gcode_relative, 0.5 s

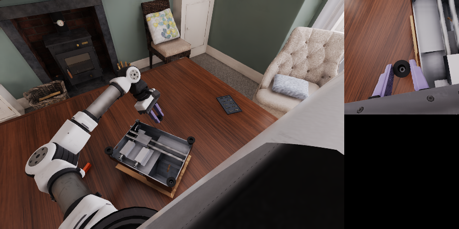R 653 -265 147, -40 -26 -88, -55 83 0, 31. Base. Head -35 48. Camera 235 -45 689, 55 -38 -74, -57 -82 0

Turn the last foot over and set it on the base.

G91 G1 X48.2 Y69.6 Z21.8 A-7.8 B12.0 C3.1 S20.2
